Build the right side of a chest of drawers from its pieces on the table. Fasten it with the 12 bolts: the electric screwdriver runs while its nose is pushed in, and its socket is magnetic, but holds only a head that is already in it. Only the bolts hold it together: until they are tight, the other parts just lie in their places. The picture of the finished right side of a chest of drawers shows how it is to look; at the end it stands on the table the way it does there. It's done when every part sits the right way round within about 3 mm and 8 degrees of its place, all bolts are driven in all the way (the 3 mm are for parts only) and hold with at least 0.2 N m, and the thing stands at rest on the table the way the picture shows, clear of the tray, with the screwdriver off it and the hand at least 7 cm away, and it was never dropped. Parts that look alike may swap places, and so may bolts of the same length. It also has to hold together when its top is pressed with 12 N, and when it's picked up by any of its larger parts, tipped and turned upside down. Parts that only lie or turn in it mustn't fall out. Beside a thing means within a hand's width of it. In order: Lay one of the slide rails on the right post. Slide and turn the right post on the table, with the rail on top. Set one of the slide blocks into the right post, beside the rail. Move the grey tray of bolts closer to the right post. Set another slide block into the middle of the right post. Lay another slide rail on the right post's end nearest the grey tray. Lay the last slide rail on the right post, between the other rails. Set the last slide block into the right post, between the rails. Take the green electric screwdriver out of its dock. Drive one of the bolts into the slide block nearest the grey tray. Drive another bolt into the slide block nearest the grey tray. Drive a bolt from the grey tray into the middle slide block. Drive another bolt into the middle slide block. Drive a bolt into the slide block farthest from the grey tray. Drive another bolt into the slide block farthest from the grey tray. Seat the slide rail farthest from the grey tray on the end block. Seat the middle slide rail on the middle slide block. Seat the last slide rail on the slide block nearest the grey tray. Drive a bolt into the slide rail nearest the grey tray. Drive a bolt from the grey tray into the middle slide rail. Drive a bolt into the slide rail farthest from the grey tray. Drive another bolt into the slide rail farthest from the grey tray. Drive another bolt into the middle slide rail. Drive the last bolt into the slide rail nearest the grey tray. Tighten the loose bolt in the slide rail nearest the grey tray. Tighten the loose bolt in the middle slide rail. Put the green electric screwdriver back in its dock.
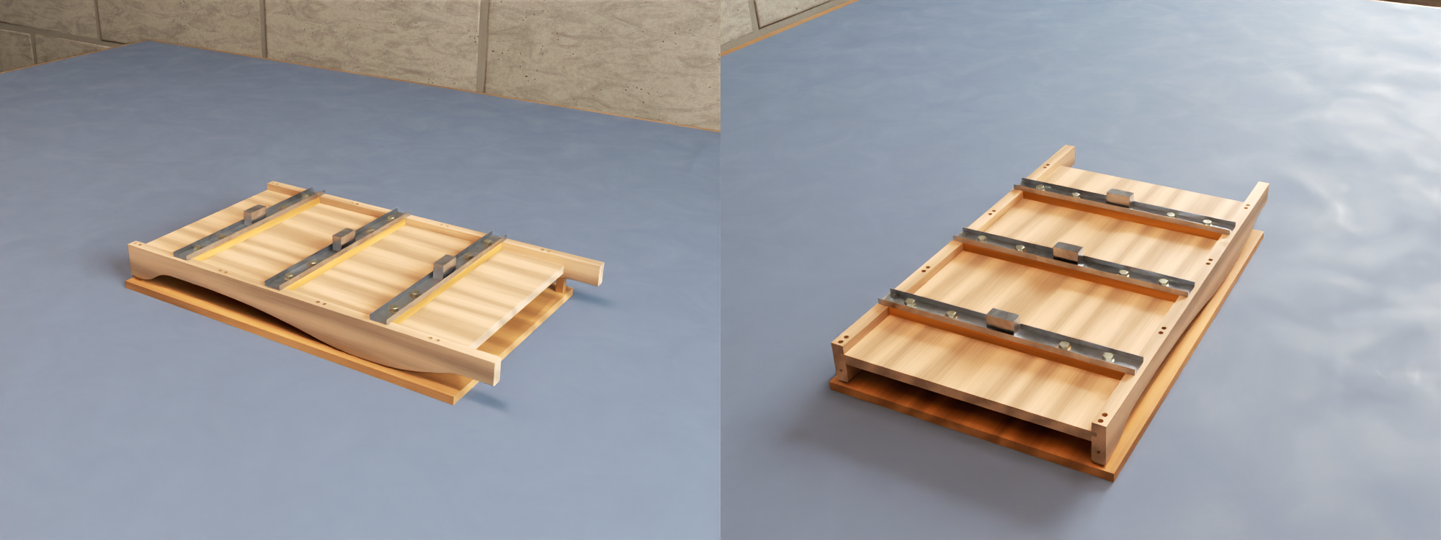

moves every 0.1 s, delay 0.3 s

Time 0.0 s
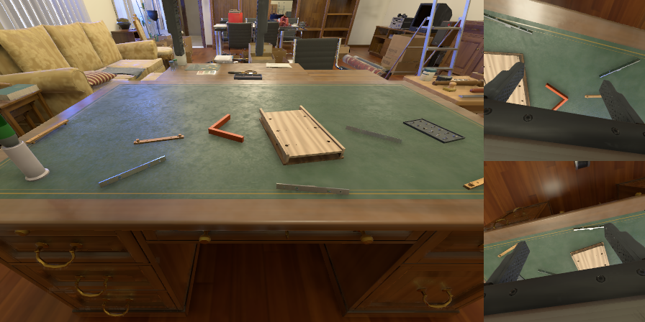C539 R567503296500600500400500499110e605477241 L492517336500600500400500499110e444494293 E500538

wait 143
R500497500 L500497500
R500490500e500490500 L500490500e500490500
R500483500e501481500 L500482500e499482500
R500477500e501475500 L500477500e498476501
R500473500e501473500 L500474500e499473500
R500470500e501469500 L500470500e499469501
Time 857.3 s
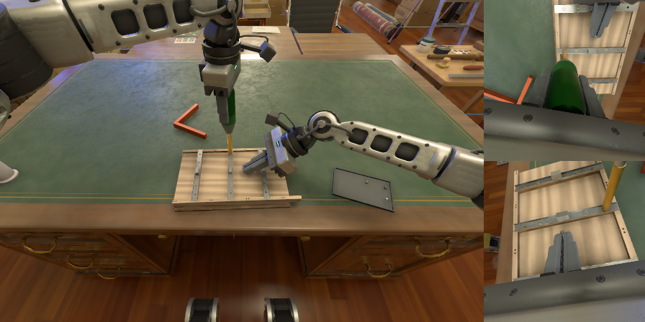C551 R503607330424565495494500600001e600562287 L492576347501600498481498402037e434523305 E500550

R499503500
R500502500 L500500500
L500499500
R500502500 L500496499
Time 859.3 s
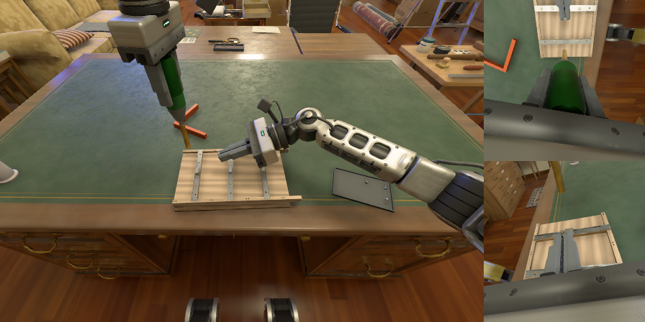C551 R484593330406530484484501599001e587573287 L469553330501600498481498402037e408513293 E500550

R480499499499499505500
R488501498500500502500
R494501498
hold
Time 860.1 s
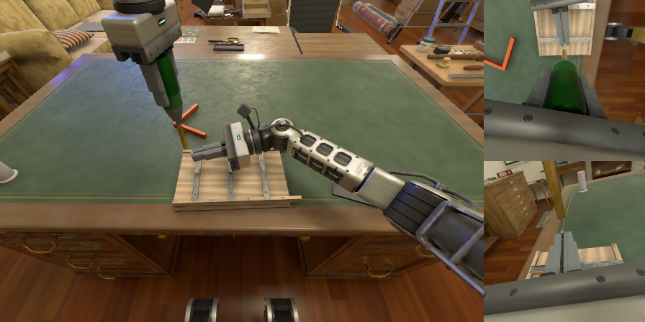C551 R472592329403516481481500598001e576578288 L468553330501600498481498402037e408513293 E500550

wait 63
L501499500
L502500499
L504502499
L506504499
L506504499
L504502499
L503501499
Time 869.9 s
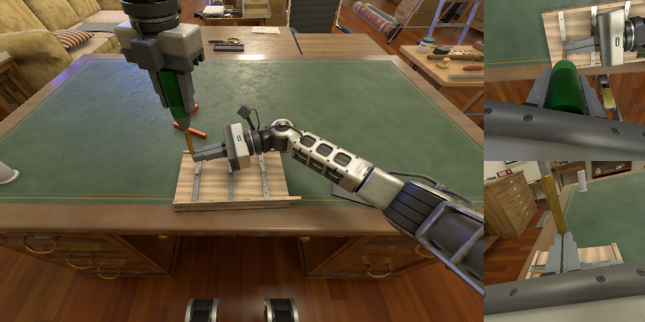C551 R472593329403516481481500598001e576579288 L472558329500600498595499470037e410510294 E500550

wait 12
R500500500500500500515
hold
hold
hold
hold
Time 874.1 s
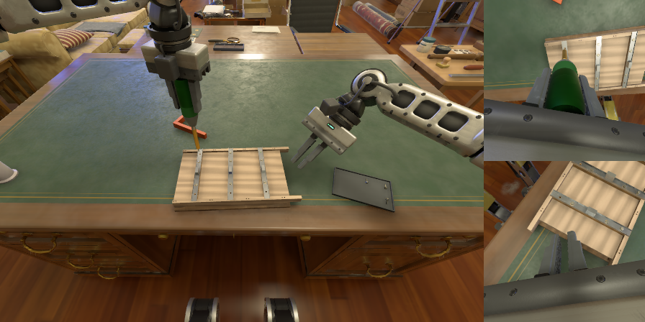C551 R537598328445578469433481572011e607554284 L471570345500600498595499470037e417516299 E500550

R541505502510490488500
R541504502510490488495
R542503502510490487500
R541504501511491487500
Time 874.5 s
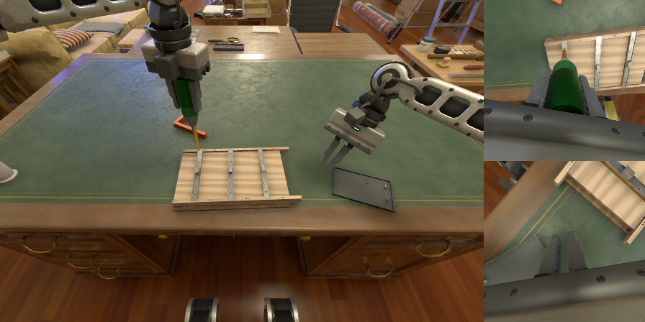C551 R555601329466591477420484557014e613549280 L471569345500600498595499470037e417516299 E500550

R539506500510491488500
R535510500508492490500
R529513501507494492500
R520516500505496494500
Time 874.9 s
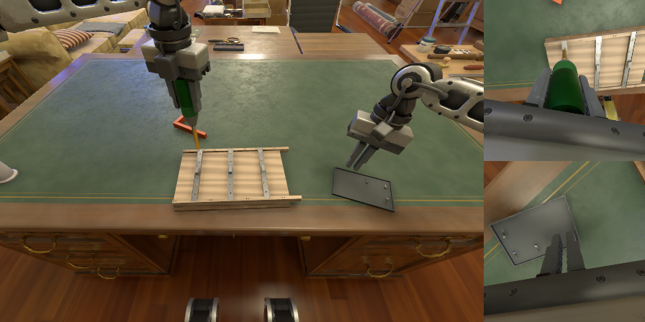C551 R573602330486598489410492543008e619546274 L471570345500600498595499470037e417516299 E500550

R512516500503497497500
R505514500
R501510500
hold
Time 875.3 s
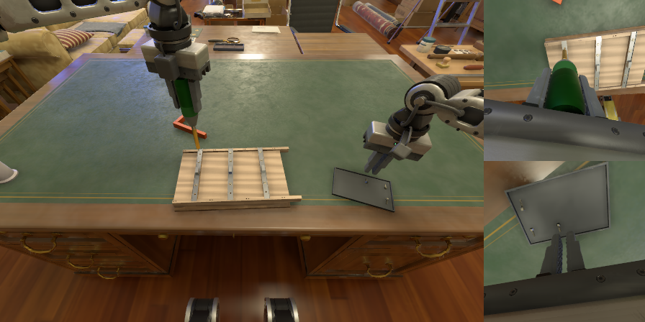C551 R586608330499600498406500534008e622545269 L471569345500600498595499470037e417516299 E500550

hold
hold
hold
R500500499500500499500
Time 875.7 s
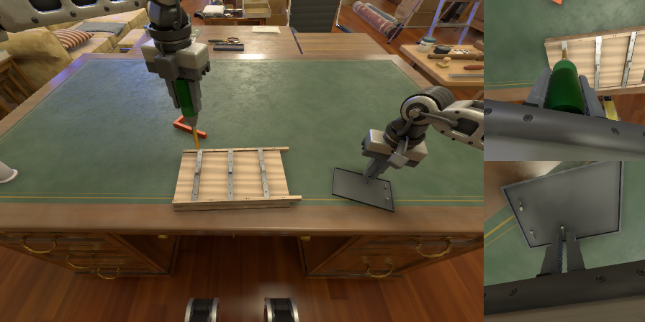C551 R587612330500600499405500532008e622546268 L471569345500600498595499470037e417516299 E500550

hold
R500500500
hold
hold
hold
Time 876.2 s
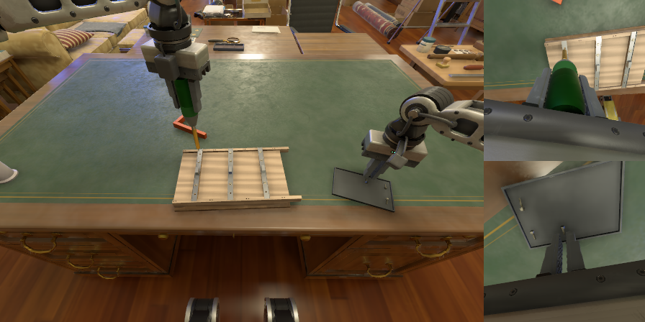C551 R587612330501600499405501532008e622546268 L471569345500600498595499470037e417516299 E500550

hold
hold
hold
hold
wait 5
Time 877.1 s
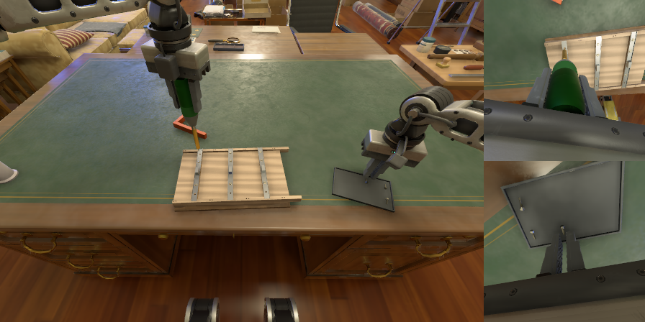C551 R587612330501600499405501532008e622546268 L471569345500600498595499470037e417516299 E500550

hold
hold
hold
hold
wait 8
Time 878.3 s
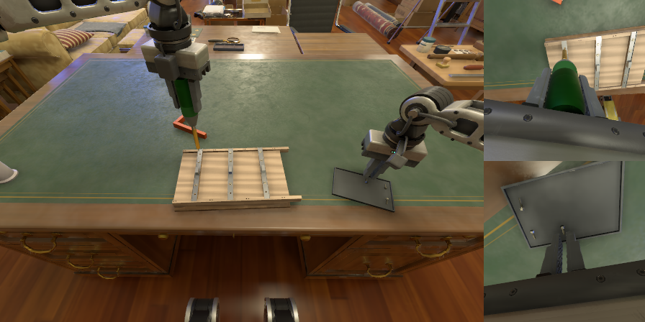C551 R587612330501600499405501532008e622546268 L471569345500600498595499470037e417516299 E500550

hold
hold
hold
hold
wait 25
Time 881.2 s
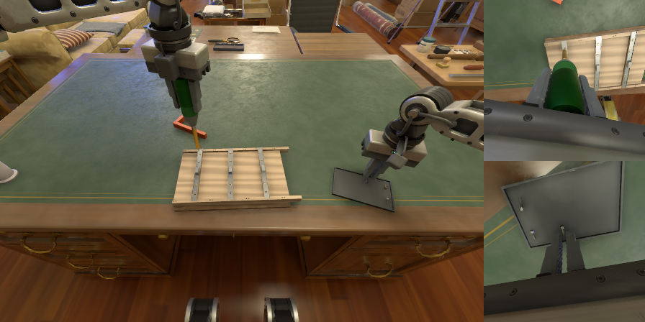C551 R587612330501600499405501532008e622546268 L471569345500600498595499470037e417516299 E500550

hold
hold
hold
hold
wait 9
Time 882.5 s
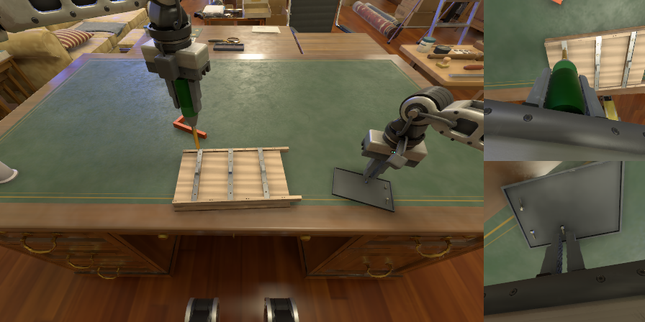C551 R587612330501600499405501532008e622546268 L471569345500600498595499470037e417516299 E500550

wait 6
R500499500 L501498499501500500500
R501499501
R501498501 L500497499501500499500
R501499501e500496501 L500498499
hold
hold
hold
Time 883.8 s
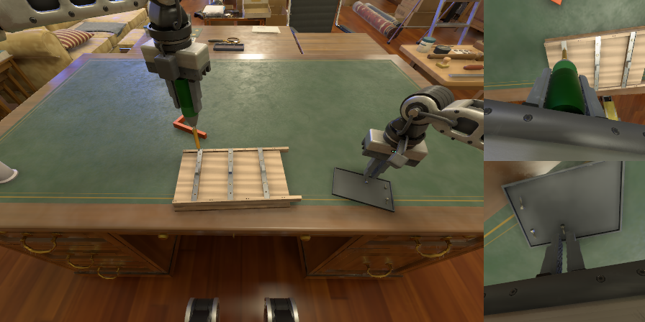C551 R587612330501600499405501532008e622546268 L471569345501600499595499470037e416516298 E500550

hold
hold
hold
hold
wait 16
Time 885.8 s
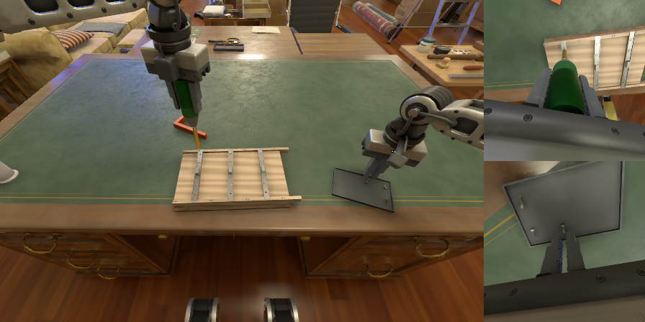C551 R588612330501600499405501532008e622545269 L471570345501600499595499470037e416516298 E500550

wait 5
R500501500
R499504500501500500500 L501501499
R499506500 L501503499
R499507499 L500505500
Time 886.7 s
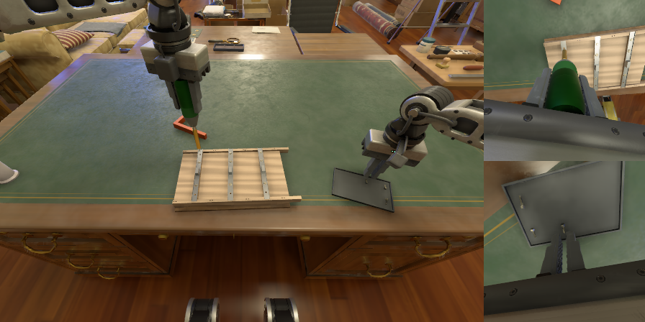C551 R588612330501600499405501532008e622545269 L471570345501600499595499470037e416516298 E500550

R500507499 L500504500
R501506500 L500503500
R501505500 L500502500
R500504499 L500501500
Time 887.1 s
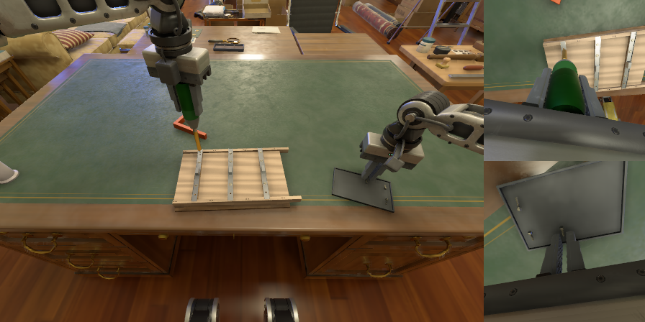C551 R587615330501600500405500532008e622546268 L471572345501600499595499470037e416517298 E500550

L500500500
L500500500
R500500500500500500492
hold
